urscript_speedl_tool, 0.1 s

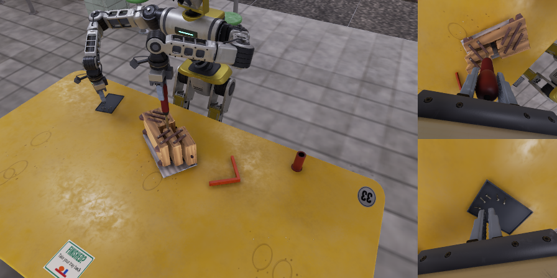R -547 939 1167, 0 100 0, -53 0 85, 6. L -172 670 861, -1 100 0, 14 0 99, 34. Base. Camera 1008, 0 73 68, 100 0 0

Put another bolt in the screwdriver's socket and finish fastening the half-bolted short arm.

speedl(in_tool([-0.019, -0.014, -0.006, 0.00, 0.00, 1.03]), a=5) # right
rq_move(236) # right
speedl(in_tool([-0.002, 0.002, 0.008, 0.00, 0.00, 0.00]), a=5) # left
rq_move(254) # left
set_base([0.000, 0.000, 0.00])
